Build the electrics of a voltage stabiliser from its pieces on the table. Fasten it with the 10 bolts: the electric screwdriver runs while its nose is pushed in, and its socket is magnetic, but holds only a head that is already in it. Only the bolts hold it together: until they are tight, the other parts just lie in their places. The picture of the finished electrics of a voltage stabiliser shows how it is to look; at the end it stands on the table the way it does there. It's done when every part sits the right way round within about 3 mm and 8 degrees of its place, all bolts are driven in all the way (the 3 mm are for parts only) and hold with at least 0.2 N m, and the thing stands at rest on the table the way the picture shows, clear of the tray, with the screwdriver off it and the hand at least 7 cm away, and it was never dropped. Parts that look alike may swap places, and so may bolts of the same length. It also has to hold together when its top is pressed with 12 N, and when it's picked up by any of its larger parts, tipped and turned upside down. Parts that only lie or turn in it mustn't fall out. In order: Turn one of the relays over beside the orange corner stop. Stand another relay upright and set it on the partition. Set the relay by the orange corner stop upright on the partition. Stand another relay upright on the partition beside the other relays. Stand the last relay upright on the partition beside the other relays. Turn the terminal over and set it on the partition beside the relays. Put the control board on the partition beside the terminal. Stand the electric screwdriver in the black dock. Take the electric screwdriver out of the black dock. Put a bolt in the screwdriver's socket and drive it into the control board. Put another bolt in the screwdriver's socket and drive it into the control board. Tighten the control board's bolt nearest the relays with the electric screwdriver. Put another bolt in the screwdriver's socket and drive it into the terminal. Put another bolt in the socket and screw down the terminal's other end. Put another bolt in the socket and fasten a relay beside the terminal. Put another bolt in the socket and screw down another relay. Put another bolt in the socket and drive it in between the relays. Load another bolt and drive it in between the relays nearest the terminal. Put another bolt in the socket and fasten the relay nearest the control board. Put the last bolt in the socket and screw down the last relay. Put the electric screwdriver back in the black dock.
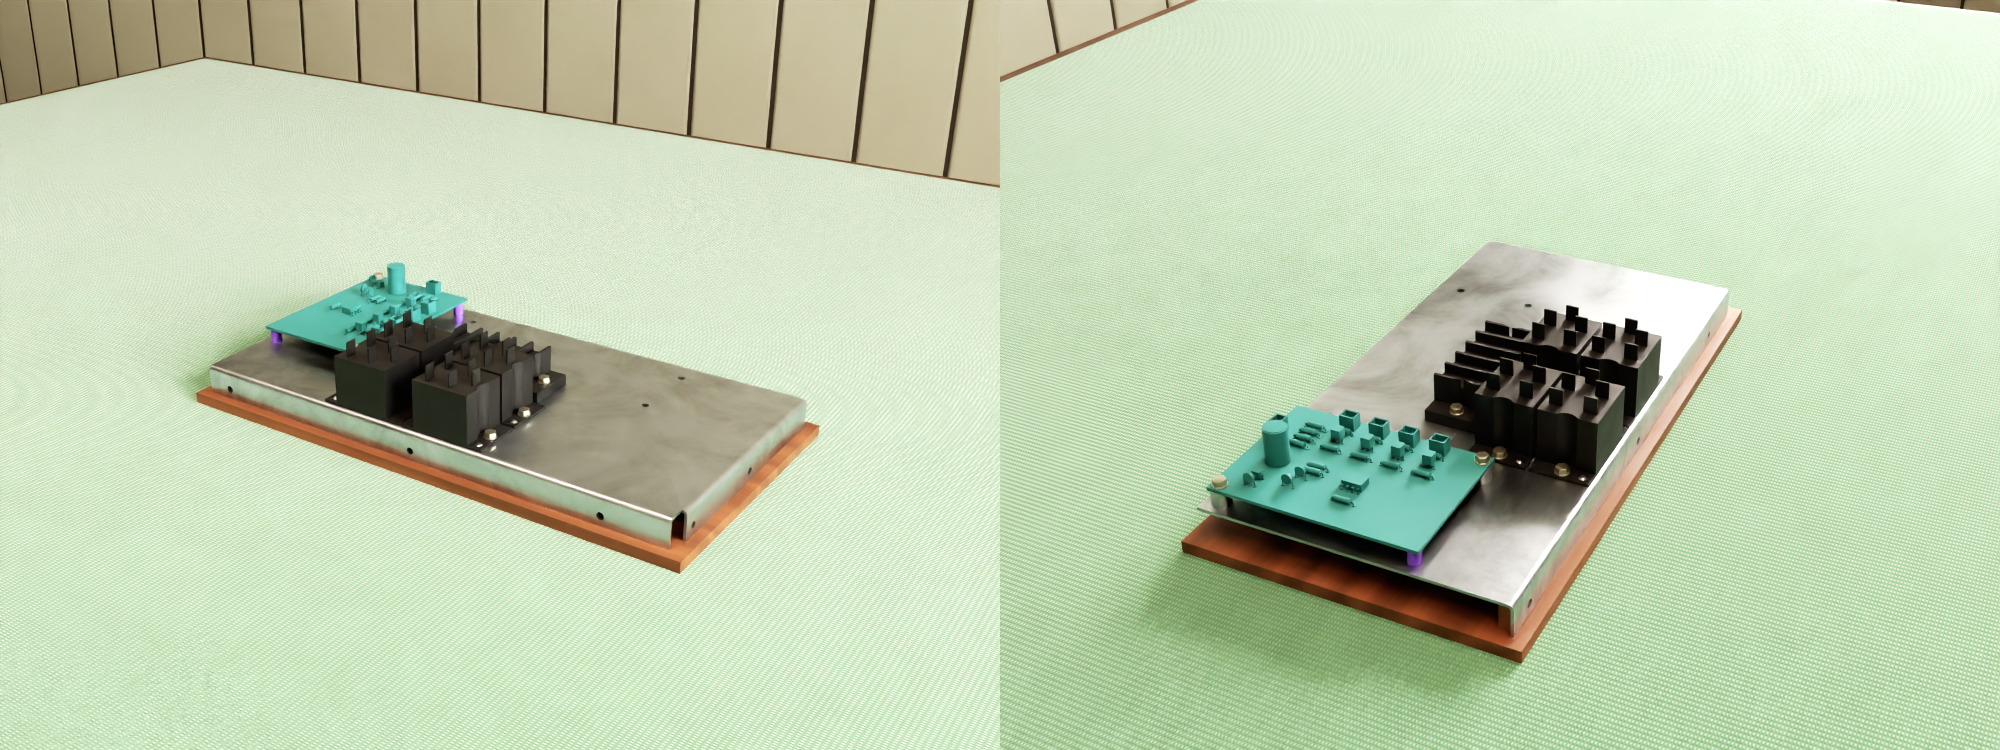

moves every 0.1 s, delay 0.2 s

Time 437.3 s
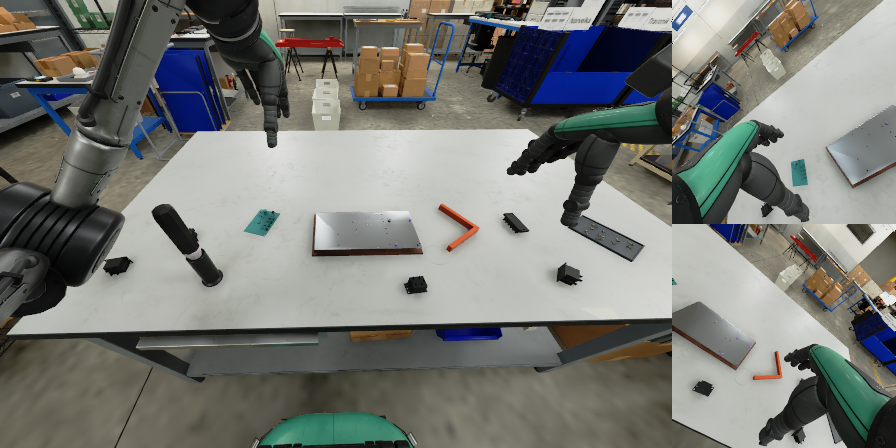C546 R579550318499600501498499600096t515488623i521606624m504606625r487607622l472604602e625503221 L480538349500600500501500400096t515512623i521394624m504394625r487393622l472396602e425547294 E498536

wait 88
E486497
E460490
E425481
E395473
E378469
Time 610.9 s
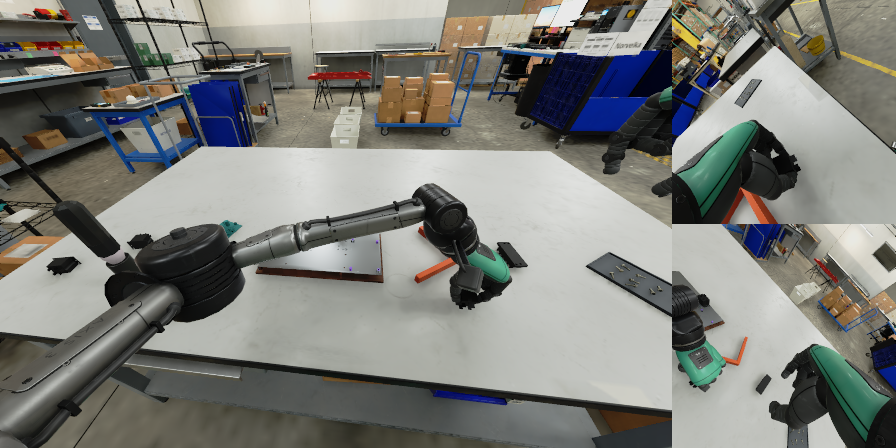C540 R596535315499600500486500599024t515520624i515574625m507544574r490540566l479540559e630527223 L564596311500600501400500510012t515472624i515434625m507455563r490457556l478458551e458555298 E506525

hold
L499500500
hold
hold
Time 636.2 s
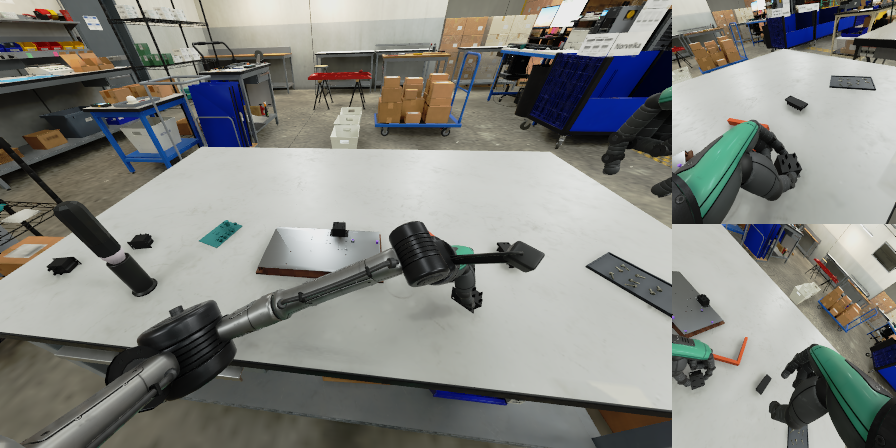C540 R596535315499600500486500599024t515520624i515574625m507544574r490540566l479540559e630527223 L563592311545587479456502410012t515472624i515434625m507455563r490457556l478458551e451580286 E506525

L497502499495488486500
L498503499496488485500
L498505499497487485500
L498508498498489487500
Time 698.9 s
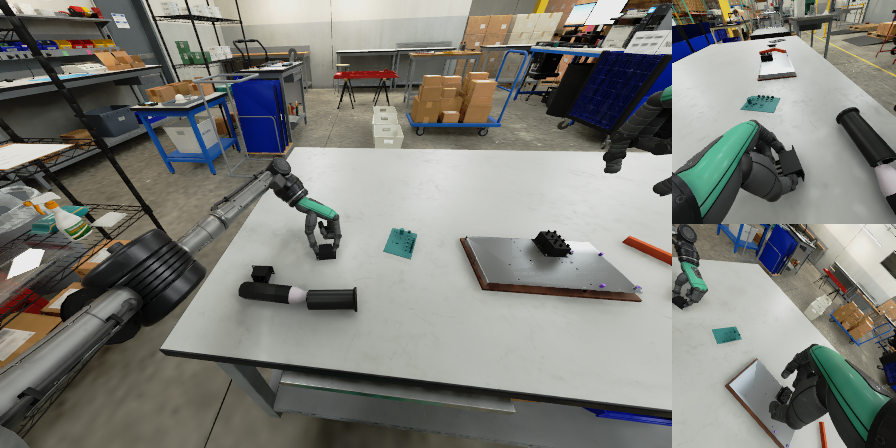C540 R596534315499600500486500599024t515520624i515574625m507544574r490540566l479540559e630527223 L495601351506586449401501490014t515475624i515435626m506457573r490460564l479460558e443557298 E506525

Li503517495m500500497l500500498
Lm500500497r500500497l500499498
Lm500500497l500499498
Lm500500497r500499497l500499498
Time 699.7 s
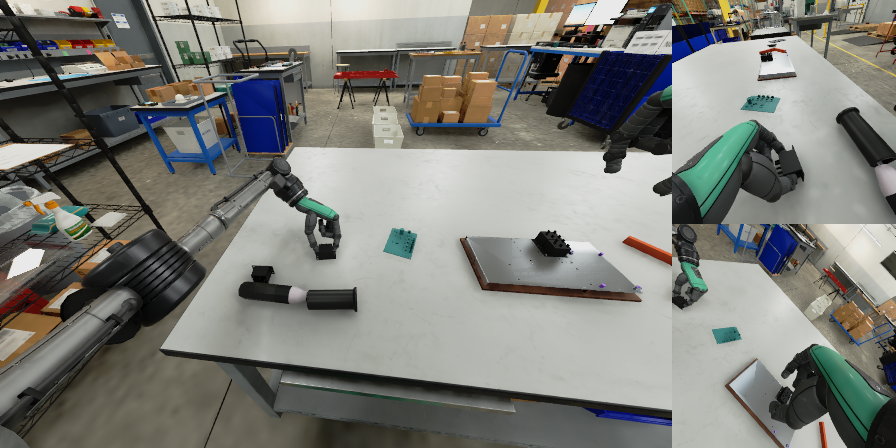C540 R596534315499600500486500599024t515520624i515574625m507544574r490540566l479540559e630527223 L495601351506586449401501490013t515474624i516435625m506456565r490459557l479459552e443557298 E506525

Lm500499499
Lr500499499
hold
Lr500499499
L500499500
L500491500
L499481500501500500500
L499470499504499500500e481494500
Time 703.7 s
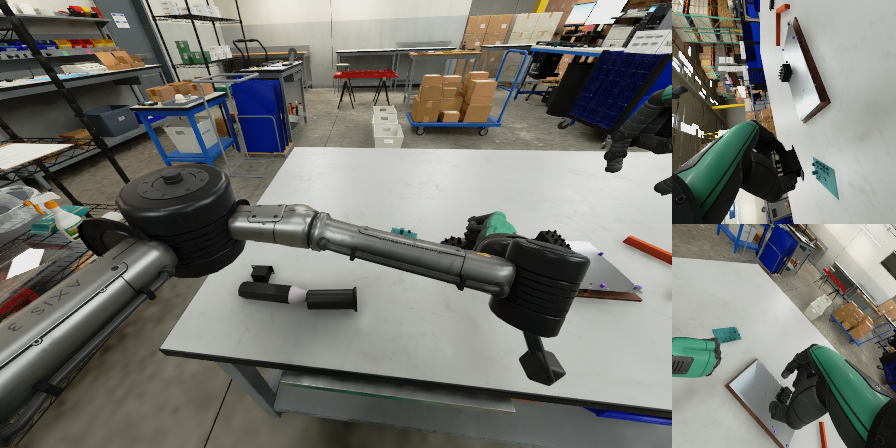C540 R596534315499600500486499599024t515520624i515574625m507544574r490540566l479540559e630527223 L556577323472562573407502463013t515473624i516435626m506455563r490457556l478458551e465537299 E506525

L499531498504500502500e502533492
L499525499502500501500e500528492
L500519501e499525492
L500511501
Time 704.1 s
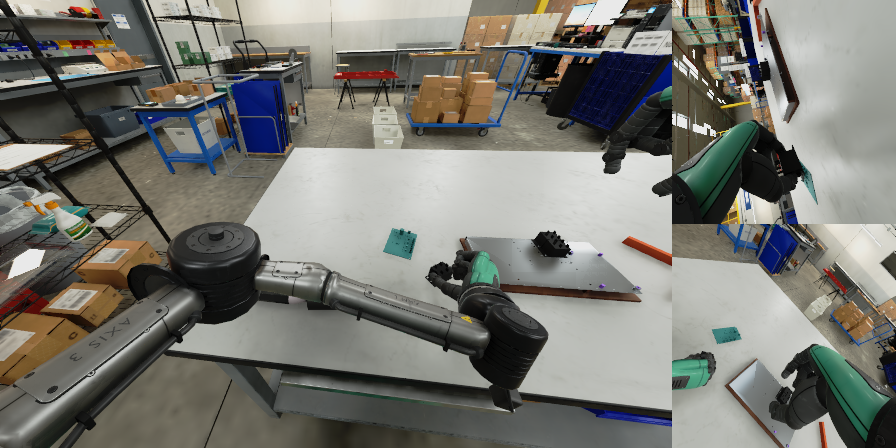C540 R596534315499600500486500599024t515520624i515574625m507544574r490540566l479540559e630527223 L556593323468554578408502461014t516474624i516435626m506455562r490457556l478458551e467554296 E506525

hold
hold
hold
hold
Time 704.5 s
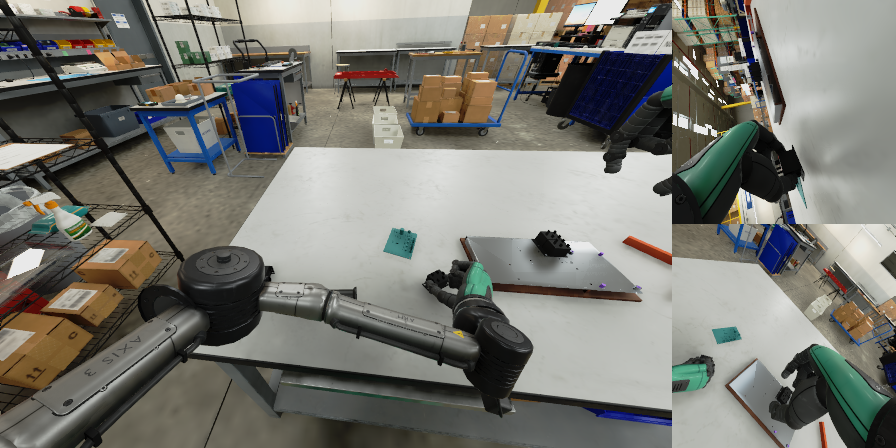C540 R596534315499600500486500599024t515520624i515574625m507544574r490540566l479540559e630527223 L556599323468554578408502461014t516474624i516435625m506455562r490457556l478458551e466561294 E506525

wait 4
L500502500e500506498
L500504500e500510496
L500505500e499511495
L500504500
L500504500501500500500e499510495
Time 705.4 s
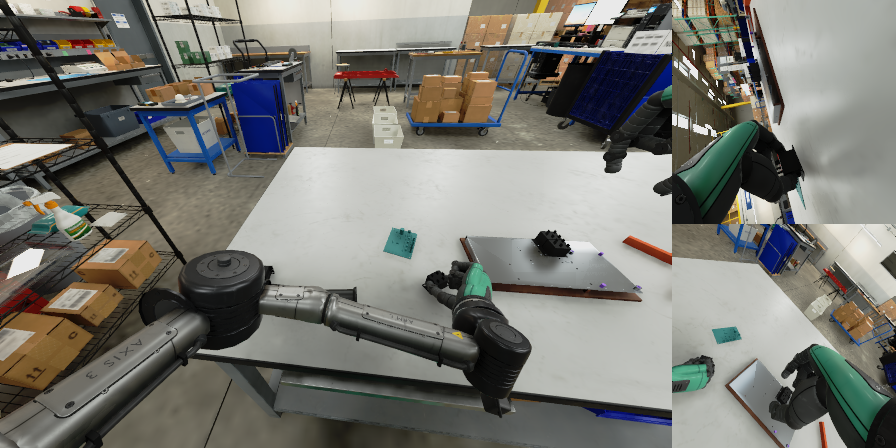C540 R596534315499600500486500599024t515520624i515574625m507544574r490540566l479540559e630527223 L556600323468554578408502461014t516474624i516435625m506455562r490457556l478458551e466563293 E506525

L500505500
L500505500i502518494e499512495
L500499500e500499500
hold
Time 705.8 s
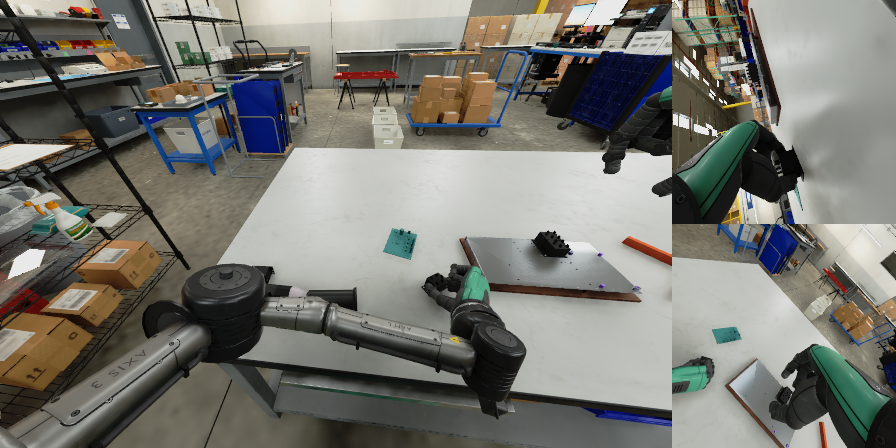C540 R596535315499600500486499599024t515520624i515574625m507544574r490540566l479540559e630527223 L556602323468553578408502461014t515474624i515436625m506455562r490457556l478458551e466567292 E506525

hold
L499501499
hold
hold
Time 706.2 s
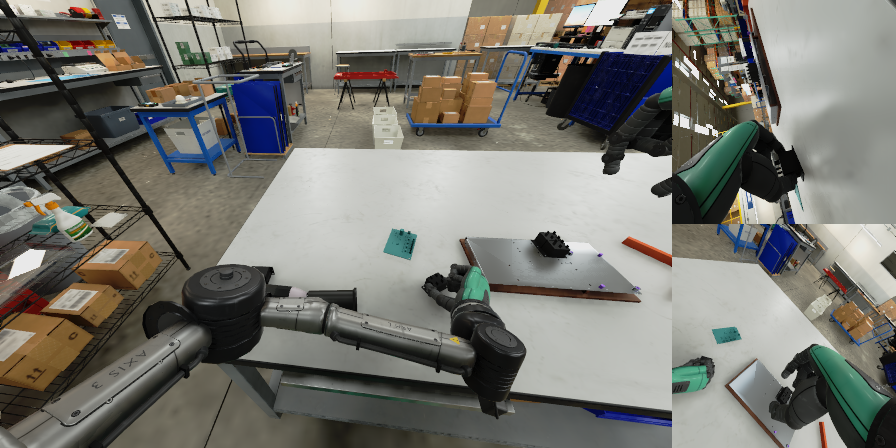C540 R596535315499600500486500599024t515520624i515574625m507544574r490540566l479540559e630527223 L556602323468553578408502461014t515474624i515436625m506455562r490457556l478458551e466567291 E506525

hold
hold
hold
hold
hold
hold
hold
hold
hold
hold
Lt501484496
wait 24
Lt500484496
hold
hold
hold
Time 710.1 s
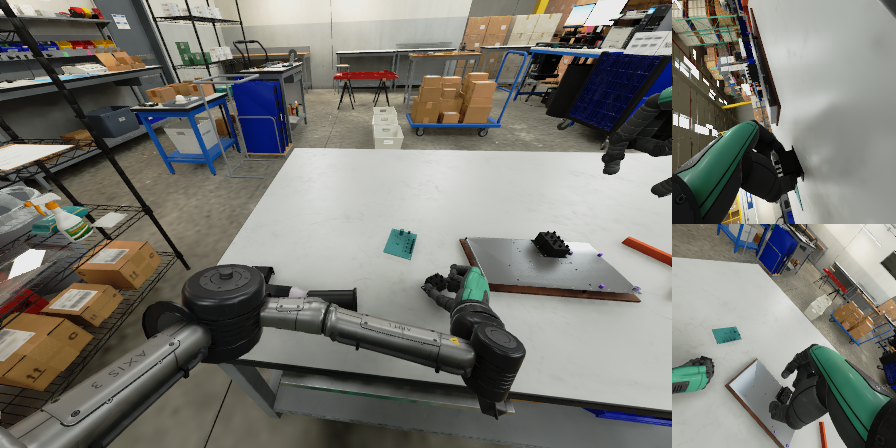C540 R596535315499600500486500599024t515520624i515574625m507544574r490540566l479540559e630527223 L556602323468553578408502461014t515474624i515436625m506455562r490457556l478458551e466567292 E506525

Lt502484496
hold
hold
hold
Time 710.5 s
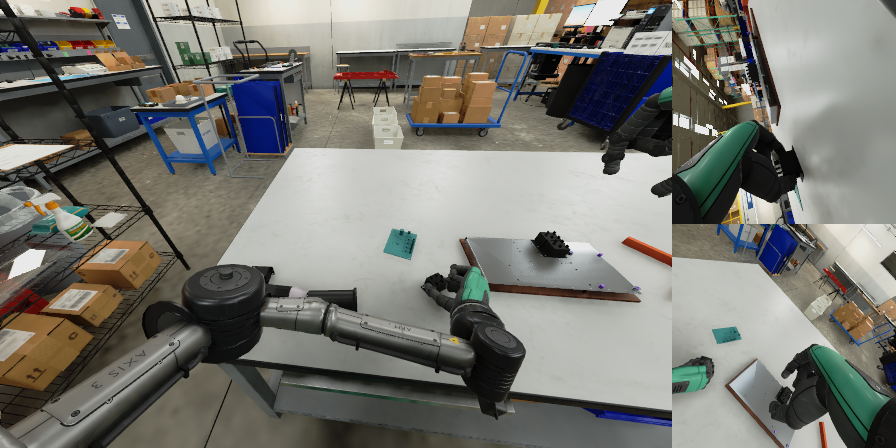C540 R596535315499600500486500599024t515520624i515574625m507544574r490540566l479540559e630527223 L556602323468553578408502461014t514474624i515436625m506455562r490457556l478458551e466567292 E506525

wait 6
Rt500496500i500503500 Lt501492498i502509497
Lt499500500i500501500
Lt500501500i500499500
Lt500501500i500498500
Lt500502500i500498500
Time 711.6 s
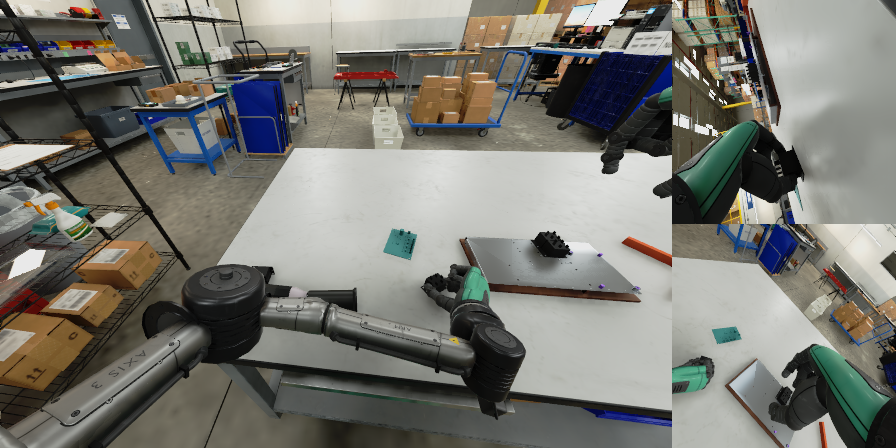C540 R596535315499600500486500599028t515517624i515576625m507544574r490540566l479540559e630527223 L556602323468553578408502461015t515475624i515435625m506455562r490457556l478458551e466567292 E506525

Lt500502500i500498500
Lt500504500i500497500
Lt500502500i500496500m500501503r500501502l500501502
Lt501500500m500501506r500501504l501502503
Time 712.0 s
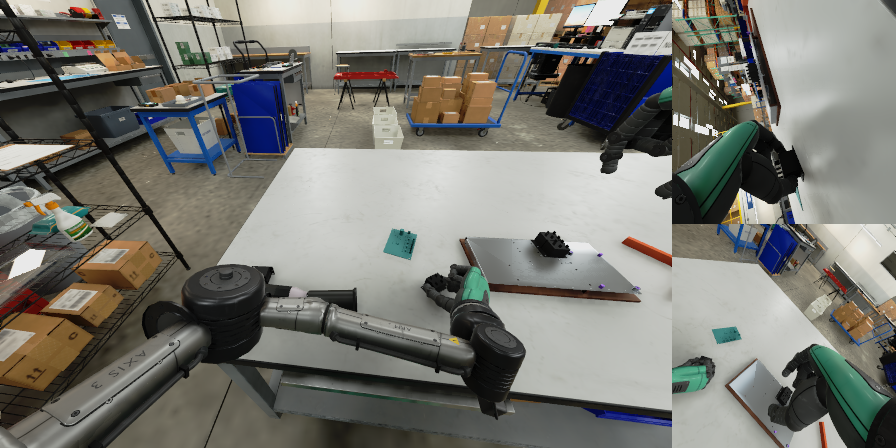C540 R596535315499600500486500599029t515516624i515577625m507544574r490540566l479540559e630527223 L556602323468553578408502461019t514477624i515432626m506455562r490457556l478458551e466567292 E506525

Lr500503505l501502505
L500494499t500499500m500500506r500501506l500501503
L500485498m500500506e500501500
L501473498499499500500m500500502r500499503l500500502
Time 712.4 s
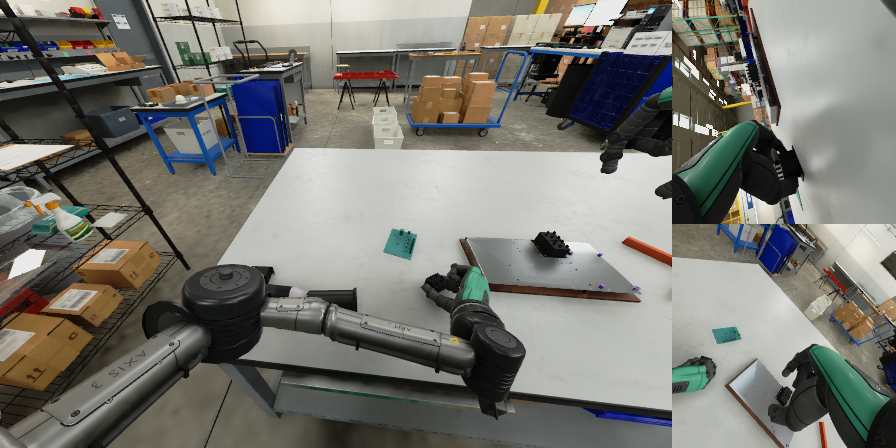C540 R596535315499600500486500599029t515516624i515577625m507544574r490540566l479540559e630527223 L556602323468553578408502461021t515478624i515429626m506456568r490459560l479460554e466567292 E506525

L502464498497498499500m500500502r500500502
L503455498496497498500m500500502r500500502
L504451498495495497500l500500502e512470509
R496504500500502500500 L504447498494494497500e513453512
